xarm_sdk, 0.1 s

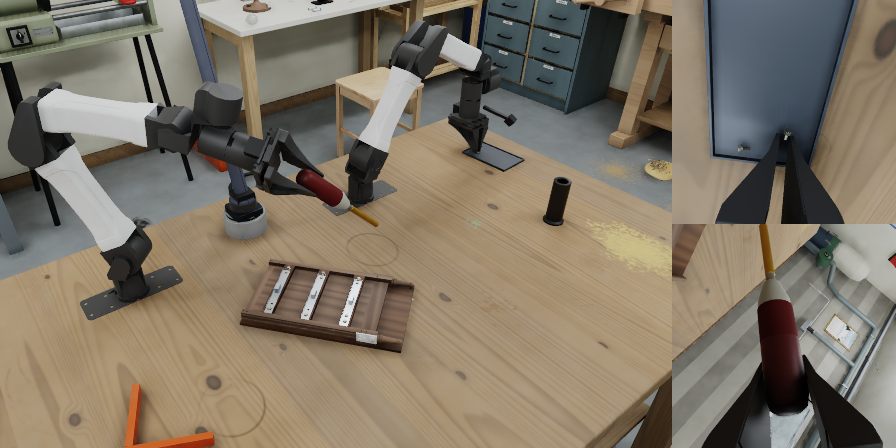R 321 -9 279, 74 62 -27, -35 69 63, 35. L 78 713 15, 1 1 -100, 2 -100 -1, 10. Camera 1027 -464 782, -67 47 -58, 59 81 -2
right.set_servo_cartesian([321.0, -9.2, 278.9, 113.3, 46.7, 147.4])
right.set_gripper_position(394)
left.set_servo_cartesian([78.4, 713.0, 15.1, -179.5, -0.6, 1.0])
left.set_gripper_position(116)

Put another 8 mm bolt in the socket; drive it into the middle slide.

right.set_servo_cartesian([321.1, -9.2, 278.9, 113.4, 46.7, 147.4])
right.set_gripper_position(339)
left.set_servo_cartesian([78.4, 711.1, 15.1, -180.0, -0.6, 1.0])
left.set_gripper_position(28)
